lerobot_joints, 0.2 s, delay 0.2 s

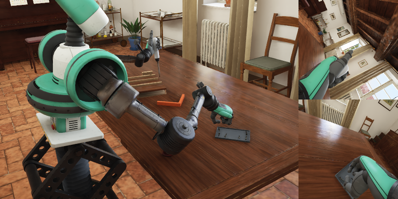R joints 49 38 -51 93 22 -69 74, 616 -182 42, 12 19 -97, 91 -42 3, 2, tips 18 35 106, 18 60 108, 7 43 75, -10 40 66, -21 39 60. L joints 60 59 -63 80 131 50 39, 707 438 312, 91 -23 34, -23 -97 -4, 0, tips 68 -94 79, 21 -36 78, 5 -29 67, -11 -27 63, -27 -33 69. Torso joints 232. Base. Camera -230 -1033 706, 44 79 -41, 86 -50 -4
{"right_j1.pos": 48.9, "right_j2.pos": 37.7, "right_j3.pos": -51.0, "right_j4.pos": 92.6, "right_j5.pos": 21.6, "right_j6.pos": -68.7, "right_j7.pos": 73.8, "right_grip.pos": 2, "right_thumb_x.pos": 17.7, "right_thumb_y.pos": 34.7, "right_thumb_z.pos": 106.5, "right_index_x.pos": 18.4, "right_index_y.pos": 59.5, "right_index_z.pos": 107.5, "right_middle_x.pos": 6.6, "right_middle_y.pos": 43.4, "right_middle_z.pos": 74.6, "right_ring_x.pos": -9.8, "right_ring_y.pos": 40.3, "right_ring_z.pos": 66.1, "right_little_x.pos": -21.2, "right_little_y.pos": 38.9, "right_little_z.pos": 59.6, "left_j1.pos": 59.7, "left_j2.pos": 58.6, "left_j3.pos": -62.9, "left_j4.pos": 80.4, "left_j5.pos": 130.6, "left_j6.pos": 50.5, "left_j7.pos": 38.7, "left_grip.pos": 0, "left_thumb_x.pos": 68.4, "left_thumb_y.pos": -94.1, "left_thumb_z.pos": 78.8, "left_index_x.pos": 21.0, "left_index_y.pos": -35.7, "left_index_z.pos": 77.8, "left_middle_x.pos": 4.9, "left_middle_y.pos": -29.1, "left_middle_z.pos": 66.8, "left_ring_x.pos": -11.3, "left_ring_y.pos": -27.2, "left_ring_z.pos": 63.0, "left_little_x.pos": -26.7, "left_little_y.pos": -32.7, "left_little_z.pos": 68.6, "t1.pos": 231.8, "forward.pos": 0.0, "left.pos": 0.0, "turn_left.pos": 0.0}

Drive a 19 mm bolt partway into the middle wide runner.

{"right_j1.pos": 49.3, "right_j2.pos": 37.1, "right_j3.pos": -53.6, "right_j4.pos": 92.0, "right_j5.pos": 14.9, "right_j6.pos": -81.3, "right_j7.pos": 77.2, "right_grip.pos": 2, "right_thumb_x.pos": 17.7, "right_thumb_y.pos": 34.4, "right_thumb_z.pos": 106.8, "right_index_x.pos": 18.0, "right_index_y.pos": 59.3, "right_index_z.pos": 107.8, "right_middle_x.pos": 6.6, "right_middle_y.pos": 43.4, "right_middle_z.pos": 74.7, "right_ring_x.pos": -9.8, "right_ring_y.pos": 40.3, "right_ring_z.pos": 66.6, "right_little_x.pos": -20.9, "right_little_y.pos": 39.2, "right_little_z.pos": 59.8, "left_j1.pos": 60.1, "left_j2.pos": 58.5, "left_j3.pos": -62.6, "left_j4.pos": 74.8, "left_j5.pos": 131.3, "left_j6.pos": 48.6, "left_j7.pos": 34.0, "left_grip.pos": 0, "left_thumb_x.pos": 64.4, "left_thumb_y.pos": -95.4, "left_thumb_z.pos": 80.5, "left_index_x.pos": 22.0, "left_index_y.pos": -36.5, "left_index_z.pos": 72.9, "left_middle_x.pos": 4.9, "left_middle_y.pos": -31.4, "left_middle_z.pos": 60.4, "left_ring_x.pos": -10.9, "left_ring_y.pos": -29.6, "left_ring_z.pos": 59.1, "left_little_x.pos": -26.9, "left_little_y.pos": -33.2, "left_little_z.pos": 65.4, "t1.pos": 231.9, "forward.pos": 0.0, "left.pos": -0.1, "turn_left.pos": 0.0}
